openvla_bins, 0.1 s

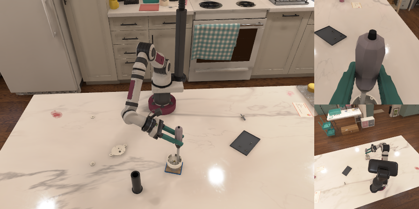R 100 152 1021, 88 44 20, -15 64 -76, 32. Camera 964, -2 -77 -64

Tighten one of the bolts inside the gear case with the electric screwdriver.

128 129 129 128 128 128 1
